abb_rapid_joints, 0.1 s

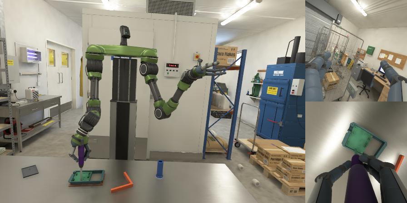R joints -15 15 88 -34 -85 -117, 584 -144 927, -1 3 -100, -64 77 3, 18, tips 0 -18 144, 12 15 145, -12 19 146. L joints 41 25 126 40 -46 73, 565 605 1487, 59 77 23, 73 -64 25, 118, tips 0 68 145, 12 -67 146, -12 -67 147. Torso joints 722. Base. Camera 1471 210 1433, -98 4 -17, 3 100 6
T_ROB_R: MoveAbsJ [-15.2,14.9,88.3,-34.5,-85.4,-117.0], vmax, fine, tool0;
T_ROB_R: g_MoveTo 17.8;
T_ROB_R: Set_thumb [0.0,-17.8,144.3];
T_ROB_R: Set_index [11.5,15.2,145.3];
T_ROB_R: Set_middle [-11.5,19.0,146.1];
T_ROB_L: MoveAbsJ [40.7,24.8,125.9,40.4,-45.7,73.1], vmax, fine, tool0;
T_ROB_L: g_MoveTo 118.0;
T_ROB_L: Set_thumb [0.0,68.1,145.4];
T_ROB_L: Set_index [11.5,-67.1,146.2];
T_ROB_L: Set_middle [-11.5,-66.9,146.8];
Set_torso [721.6];
Set_base [0.0,0.0,0.0];

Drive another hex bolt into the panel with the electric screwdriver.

T_ROB_R: MoveAbsJ [-14.7,14.2,89.4,-33.6,-84.9,-117.1], vmax, fine, tool0;
T_ROB_R: g_MoveTo 2.8;
T_ROB_R: Set_thumb [0.0,8.9,131.5];
T_ROB_R: Set_index [11.5,-0.9,138.7];
T_ROB_R: Set_middle [-11.5,-10.4,131.2];
T_ROB_L: g_MoveTo 117.9;
T_ROB_L: Set_thumb [0.0,67.9,145.4];
T_ROB_L: Set_index [11.5,-66.4,146.3];
T_ROB_L: Set_middle [-11.5,-66.2,146.5];
